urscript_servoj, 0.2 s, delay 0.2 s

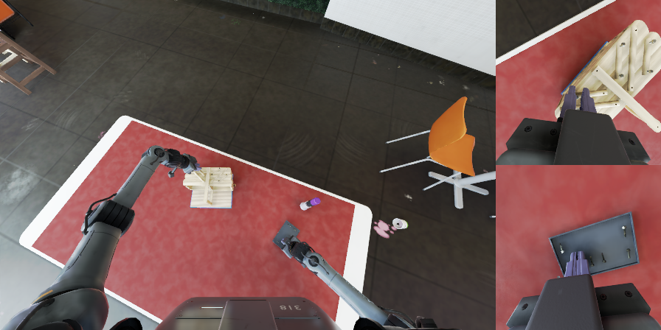R joints -23 30 -39 82 -6 -32 7, 149 -209 18, 16 16 -98, 70 -71 0, 2. L joints 36 30 -45 47 -56 -20 16, 546 284 169, 16 -27 -95, -87 -50 0, 13. Torso joints 703. Base. Head 0 69. Camera 216 0 1050, 36 0 -93, 0 -100 0
servoj([-0.4088, 0.5208, -0.6757, 1.4307, -0.1118, -0.5628, 0.1273]) # right
rq_move(250) # right
servoj([0.6338, 0.5157, -0.7793, 0.8278, -0.9748, -0.3577, 0.2803]) # left
rq_move(219) # left
set_torso([0.703])
set_base([0.000, 0.000, 0.0000])
set_head([-0.0011, 1.1997])

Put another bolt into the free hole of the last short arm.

servoj([-0.4952, 0.5720, -0.5717, 1.5714, -0.1734, -0.4870, 0.2670]) # right
rq_move(253) # right
servoj([0.5699, 0.5935, -0.7349, 1.0390, -1.0040, -0.3607, 0.3351]) # left
set_base([0.000, 0.000, 0.0002])
set_head([0.0008, 1.1994])
